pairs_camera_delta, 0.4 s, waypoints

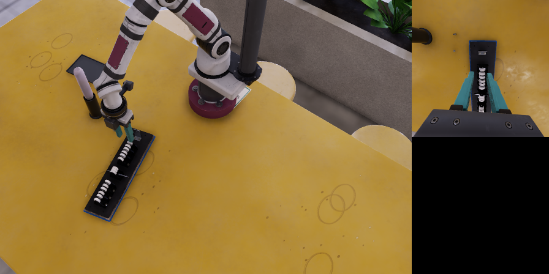R -248 -4 1189, 0 51 86, 90 37 -22, 30. Camera 1875, 0 -52 -85

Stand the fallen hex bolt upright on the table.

position x=-22 y=-35 z=+10 rotation rx=+0.2 ry=+12.3 rz=+21.9 grip=-19
